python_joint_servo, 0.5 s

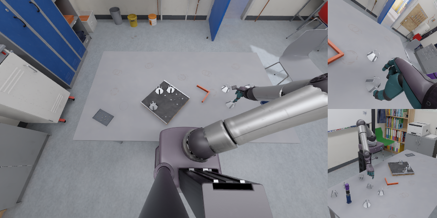R joints 71 50 24 102 -1 -1 -33, 436 -383 133, -2 -1 -100, 90 -44 -1, 44, tips 15 6 124, 15 87 125, 6 44 74, -10 40 66, -21 39 59. Torso joints 746. Base. Camera 1 152 849, 41 1 -91, 1 -100 0
arm.servo_j([1.233, 0.869, 0.426, 1.778, -0.012, -0.020, -0.581])
arm.gripper.move(0.044)
arm.move_thumb(0.015, 0.006, 0.124)
arm.move_index(0.015, 0.087, 0.125)
arm.move_middle(0.006, 0.044, 0.074)
arm.move_ring(-0.010, 0.040, 0.066)
arm.move_little(-0.021, 0.039, 0.059)
torso.move(0.746)
base.move(0.000, 0.000, 0.000)

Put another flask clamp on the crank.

arm.servo_j([1.378, 0.938, 0.542, 1.694, -0.092, 0.079, -0.651])
arm.move_thumb(0.014, 0.006, 0.124)
arm.move_little(-0.021, 0.040, 0.059)
